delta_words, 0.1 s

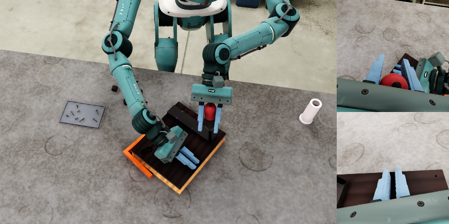R 84 1005 451, 74 52 -43, -50 -1 -87, 11. L 117 843 488, -9 62 -78, -97 11 20, 34. Base. Camera 1830, 0 84 54, 100 0 0

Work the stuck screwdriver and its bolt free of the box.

R left 3 down 29 away 3 tipaway 2 tipleft 3 open 1 L left 8 down 5 tipaway 0 close 23
